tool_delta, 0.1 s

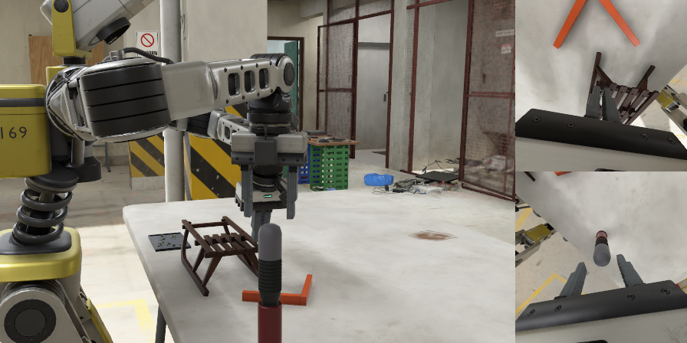R 18 198 841, 0 100 0, 98 0 -19, 56. L 3 330 1165, -10 96 25, -94 -1 -33, 6. Base. Camera 447, 0 16 99, 100 0 0

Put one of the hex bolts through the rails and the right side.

R500500500 L500500502498502500498
